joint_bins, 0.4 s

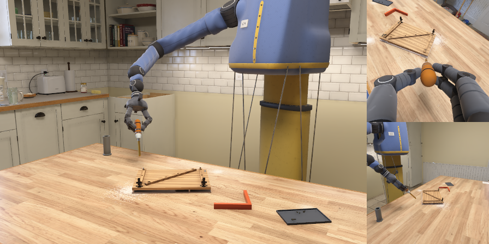R joints 54 56 -82 104 -31 -3 135, 743 -168 189, 30 64 -71, 95 -28 14, 18, tips 0 -25 174, 15 19 177, -15 13 176. Torso joints 939. Base. Camera 1419 1311 523, -53 -83 -19, -84 54 0

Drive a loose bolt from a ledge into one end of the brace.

109 123 135 126 149 131 155 6 128 128 128 128 128 128 128 128 128 128 128 128 128
